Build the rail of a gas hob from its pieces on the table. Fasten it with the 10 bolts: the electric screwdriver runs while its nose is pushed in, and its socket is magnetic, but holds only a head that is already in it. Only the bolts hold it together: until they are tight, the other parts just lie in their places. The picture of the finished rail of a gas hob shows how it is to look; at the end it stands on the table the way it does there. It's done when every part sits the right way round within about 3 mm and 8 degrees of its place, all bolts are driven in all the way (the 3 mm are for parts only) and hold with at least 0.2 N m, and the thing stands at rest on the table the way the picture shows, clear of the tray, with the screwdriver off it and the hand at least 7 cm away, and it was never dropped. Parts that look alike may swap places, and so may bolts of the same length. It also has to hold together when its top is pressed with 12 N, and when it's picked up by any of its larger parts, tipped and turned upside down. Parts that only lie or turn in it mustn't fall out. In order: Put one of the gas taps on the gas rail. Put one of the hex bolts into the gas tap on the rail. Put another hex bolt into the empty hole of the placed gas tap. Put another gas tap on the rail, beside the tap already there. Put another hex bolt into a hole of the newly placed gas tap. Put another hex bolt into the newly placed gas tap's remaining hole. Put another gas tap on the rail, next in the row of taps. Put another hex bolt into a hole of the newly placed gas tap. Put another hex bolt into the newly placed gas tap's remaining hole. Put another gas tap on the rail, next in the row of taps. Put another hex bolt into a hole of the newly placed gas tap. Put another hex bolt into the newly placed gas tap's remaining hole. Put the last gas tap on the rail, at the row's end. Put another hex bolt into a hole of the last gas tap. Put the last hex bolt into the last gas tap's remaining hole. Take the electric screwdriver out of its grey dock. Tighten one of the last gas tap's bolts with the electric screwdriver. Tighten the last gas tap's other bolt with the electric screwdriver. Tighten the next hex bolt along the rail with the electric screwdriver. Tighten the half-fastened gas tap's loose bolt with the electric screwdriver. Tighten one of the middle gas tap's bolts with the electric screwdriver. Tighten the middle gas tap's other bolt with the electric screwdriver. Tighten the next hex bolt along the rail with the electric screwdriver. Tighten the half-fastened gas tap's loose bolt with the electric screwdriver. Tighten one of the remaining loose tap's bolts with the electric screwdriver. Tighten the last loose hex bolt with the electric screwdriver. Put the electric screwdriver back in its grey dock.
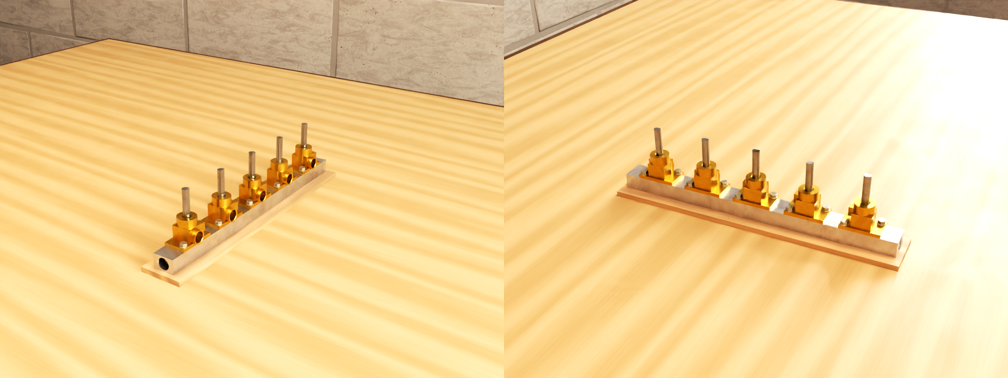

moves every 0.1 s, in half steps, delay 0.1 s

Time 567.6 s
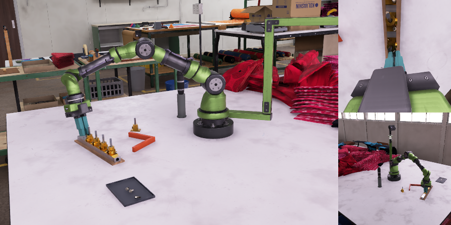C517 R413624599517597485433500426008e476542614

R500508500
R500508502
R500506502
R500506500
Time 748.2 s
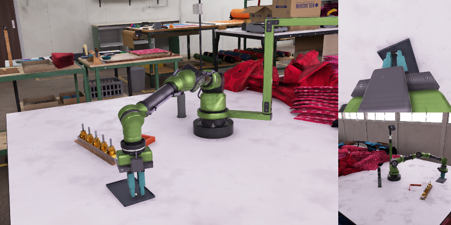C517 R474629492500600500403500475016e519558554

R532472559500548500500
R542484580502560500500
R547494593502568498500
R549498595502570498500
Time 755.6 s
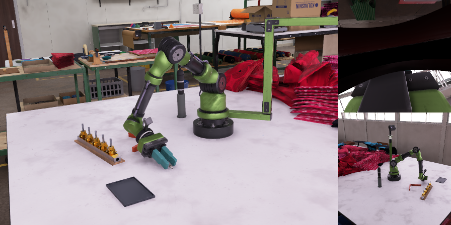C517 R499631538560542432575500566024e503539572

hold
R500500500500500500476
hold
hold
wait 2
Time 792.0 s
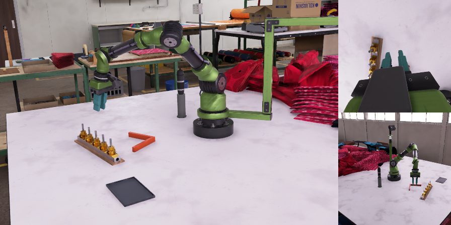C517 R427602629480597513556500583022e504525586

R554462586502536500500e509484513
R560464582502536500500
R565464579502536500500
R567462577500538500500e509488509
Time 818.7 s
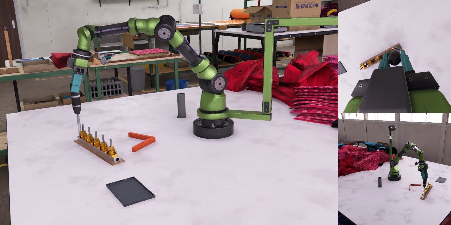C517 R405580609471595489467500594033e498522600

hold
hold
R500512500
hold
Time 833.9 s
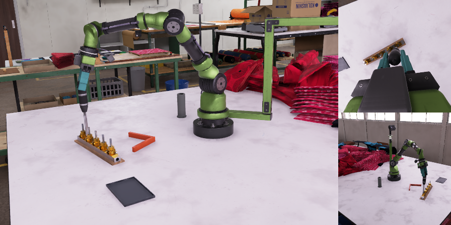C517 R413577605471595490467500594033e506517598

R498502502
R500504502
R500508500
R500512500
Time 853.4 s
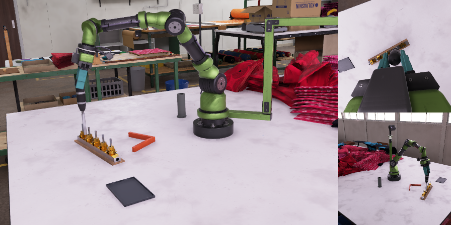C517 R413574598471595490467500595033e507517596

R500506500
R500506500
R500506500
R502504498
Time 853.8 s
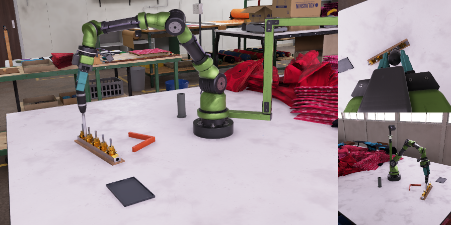C517 R413576598471595490467500594033e507517596

R502502498
R502502498
hold
R500502500
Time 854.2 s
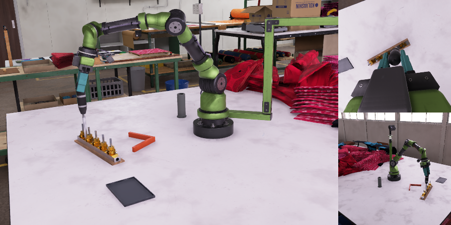C517 R414577597471595490467500594033e507517596

R500504500
R500506500
R500506498
R500510500
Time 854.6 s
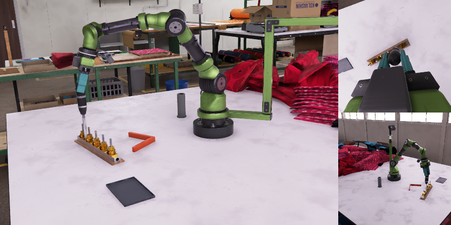C517 R413577597471595490467500594033e507517596

R502512500
R502514500
R500514498
hold
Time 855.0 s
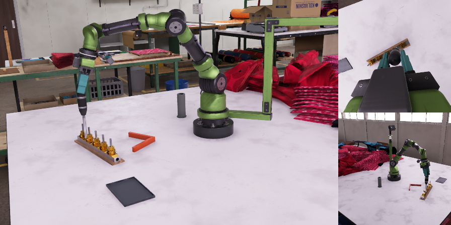C517 R414579597471595490467500594033e507517596

R500510502
hold
R500510500
R500512500
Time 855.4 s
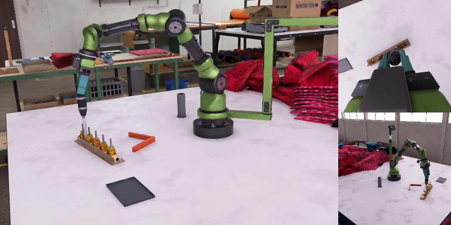C517 R413579597471595490467500594033e507517596

hold
R500512500
hold
hold
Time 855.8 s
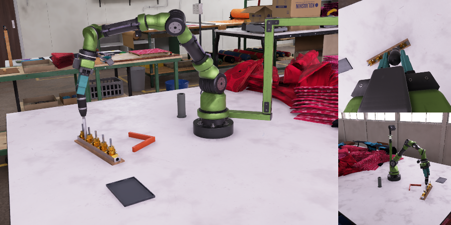C517 R413579597471595490467500594033e507517596

hold
hold
R500512498
hold
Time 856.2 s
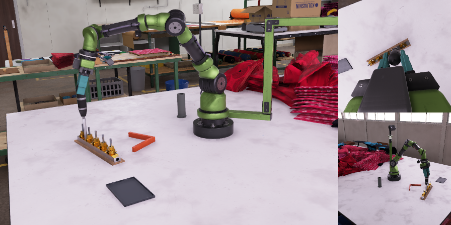C517 R413579597471595490467500594033e507517596

hold
R500512500
hold
R500512500
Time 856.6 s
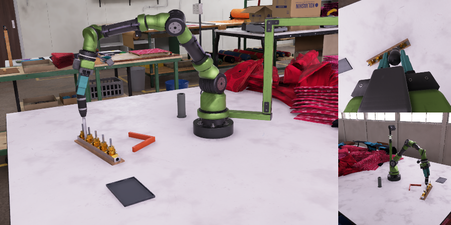C517 R413580597471595490467500594033e507518596

R502512500
R502514500
hold
hold
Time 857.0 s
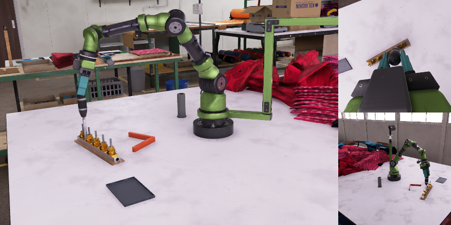C517 R413580597471595489467500594033e507517596

hold
hold
hold
R500512500
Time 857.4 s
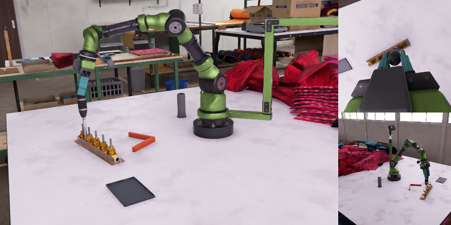C517 R413580597471595489467500594033e507517596

R500512498
hold
hold
R500512500
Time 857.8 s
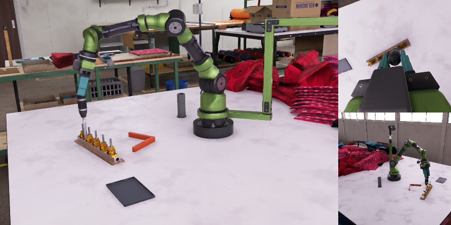C517 R413580597471595490467500594033e507517596

hold
hold
hold
hold
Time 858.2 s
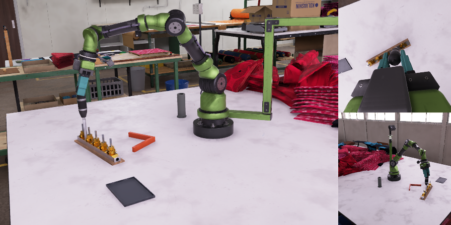C517 R413580597471595490467500594033e507517596

hold
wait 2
R500506500
R500500498
R500496498
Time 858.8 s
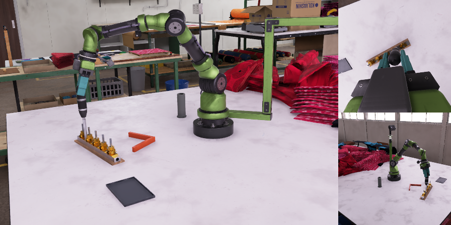C517 R413580597471595490467500594033e507517596

R500494500
R500494500
R500492500
R500490500
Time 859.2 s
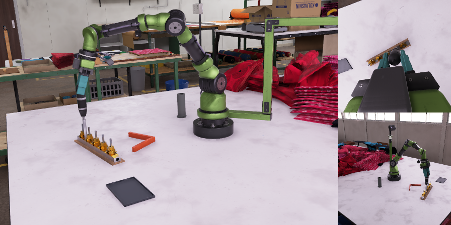C517 R413579597471595490467500594033e507517596

R500488500
R500492500
hold
hold
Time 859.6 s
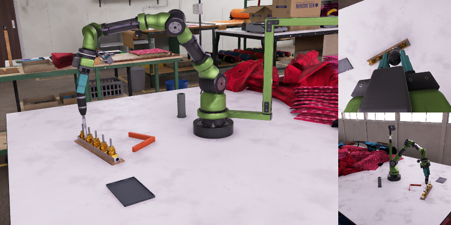C517 R413578597471595490467500595033e507517596

R500498500
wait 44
R500494500
R500484502
R496474498
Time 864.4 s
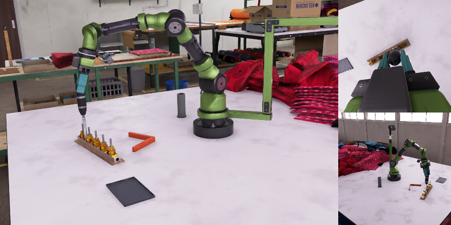C517 R413577597471595490467500594033e507517596

R494468483
R501472470e503504486
R516484463
R531494471
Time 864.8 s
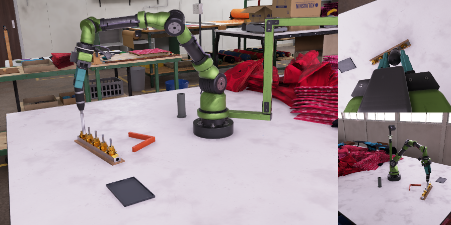C517 R413572593471595490467500595033e508518594

R541498490
R541500508
R531502515
R515502515
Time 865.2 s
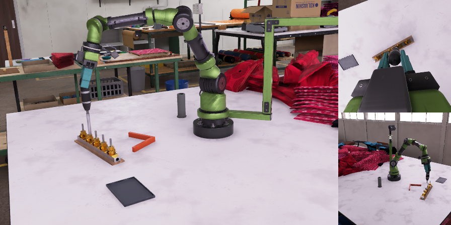C517 R421572592471595490467500595033e516513596

R505500509
hold
hold
hold
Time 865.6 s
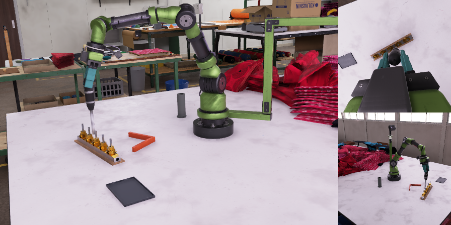C517 R422572593471595490467500594033e516512596

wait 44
R498504500
R496508498
R496510500
R498510500
R500508500
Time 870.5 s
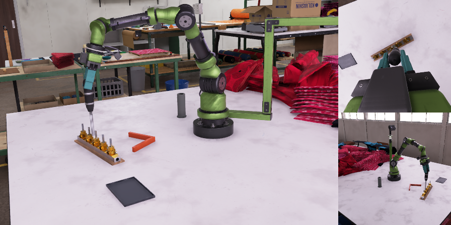C517 R422574593471595490467500595033e515513596

R502506500
R500506500
R500506500
R498506502
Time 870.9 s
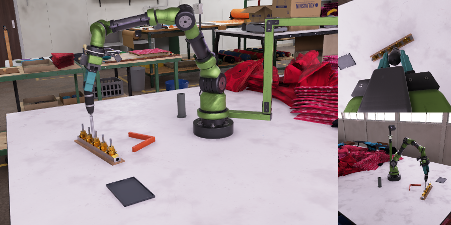C517 R422576593471595490467500594033e515513596

hold
R500502502
R500502502
R500502500
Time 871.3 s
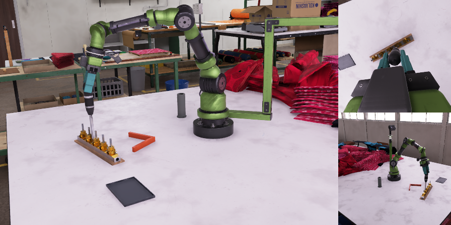C517 R421577593471595490467500594033e515513596

R500502500
R500504500
R500506500
R500510502
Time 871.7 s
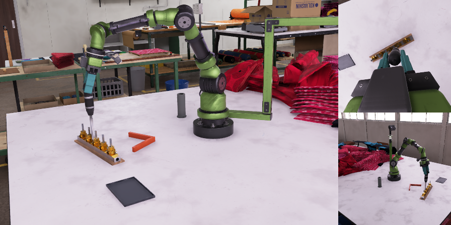C517 R421577593471595490467500594033e515514596

R502512502
R502514502
R502514500
R500514498
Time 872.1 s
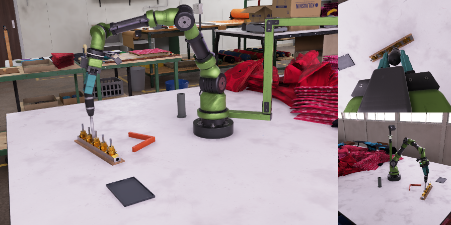C517 R422578594471595489467501594033e515513596

hold
R500512498
R500510500
hold
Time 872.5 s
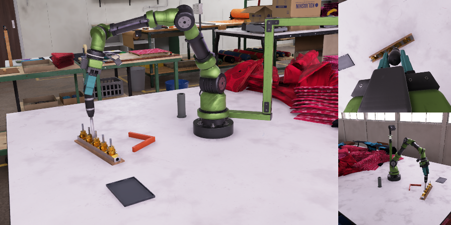C517 R422579593471595490467500594033e515514595

R498510500
hold
R500512500
hold
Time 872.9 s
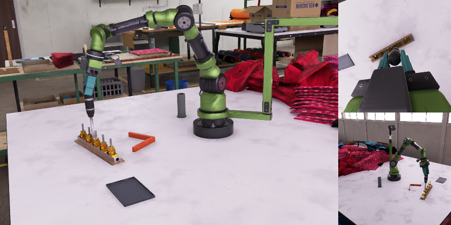C517 R421579593471595490467501594033e515514595

hold
R500512498
hold
hold
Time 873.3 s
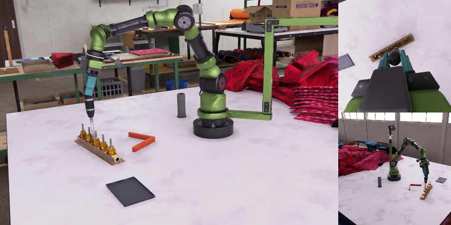C517 R421580593471595490467500594033e515514595

R500512500
hold
hold
R500512500
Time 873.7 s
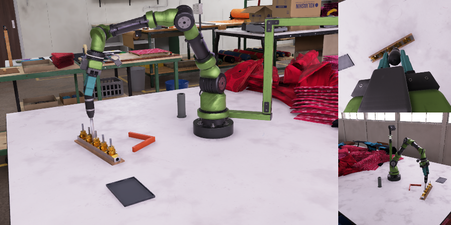C517 R421580593471595490467500594033e515514595

hold
R500514500
hold
hold
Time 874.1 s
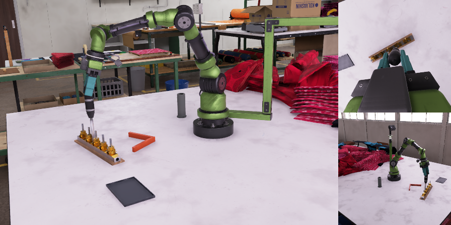C517 R421580593471595489467501594033e515514595

hold
hold
hold
R502512500
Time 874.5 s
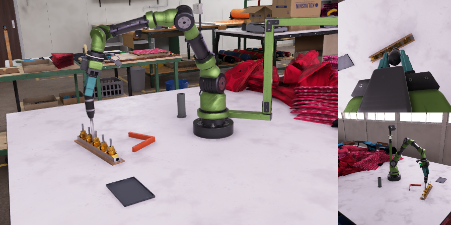C517 R421580593471595489467500594033e515514595

hold
R500512500
hold
R500512500
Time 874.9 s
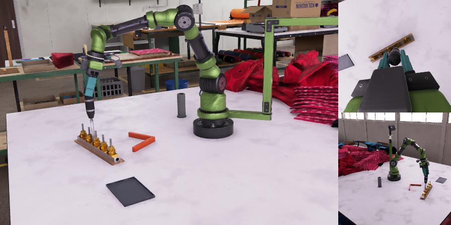C517 R422580593471595489466500594033e515514595

hold
hold
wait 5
R500506500
R500500500
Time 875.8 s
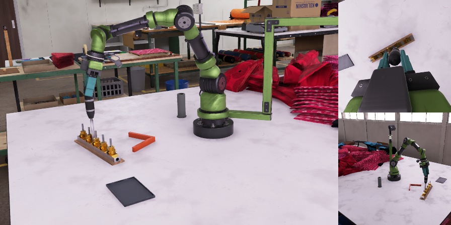C517 R422580593471595489467500594033e515514595

R500494500
R500494500
R500494500
R500492500
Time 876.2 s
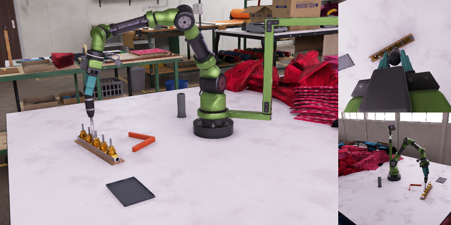C517 R422579593471595490467500594033e515514595

R500490500
R500490500
R500494500
hold
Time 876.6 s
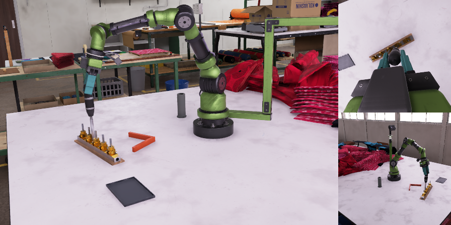C517 R421578593471595490467500594033e515513596

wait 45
R500496500
R502488500
R504476498
R504472484
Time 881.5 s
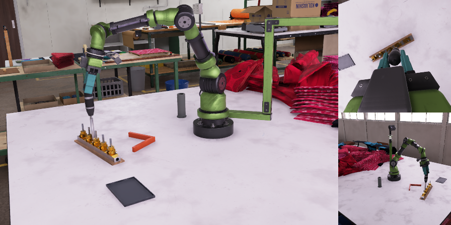C517 R422577593471595490467500595033e516513596

R501472468
R499482466
R499490472
R500498484
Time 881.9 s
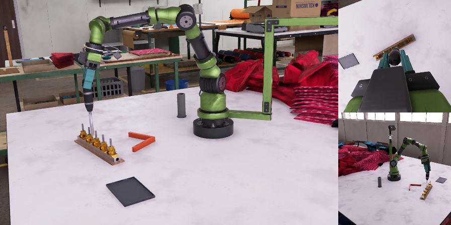C517 R422572588471595490467500595033e516513595

R501498494
hold
hold
hold
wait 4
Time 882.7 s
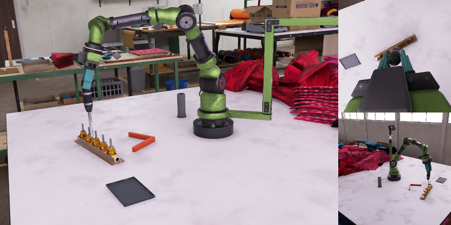C517 R422572586471595490467500594033e516514594

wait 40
R500500500
R500506500
R502510500
R502510500
R502508498
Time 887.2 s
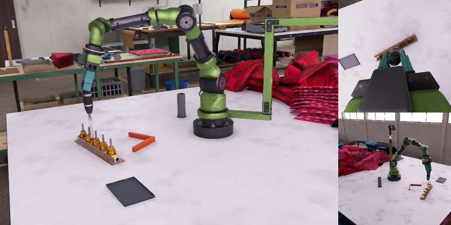C517 R422574586471595490467500594033e516514594

R500508500
R500506500e501504492
R500506502
R500506500
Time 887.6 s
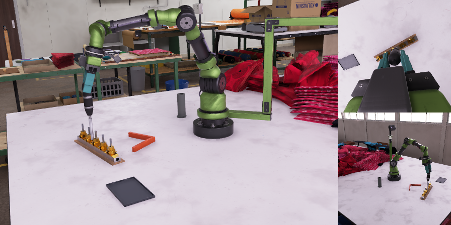C517 R422576586471595490467500594033e516514593

R500504498
R502504498
hold
R500502500
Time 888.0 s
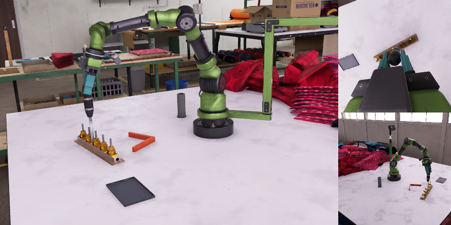C517 R422577586471595490467500594033e516514593

R500502500
R500504500
R500506500
R500510500
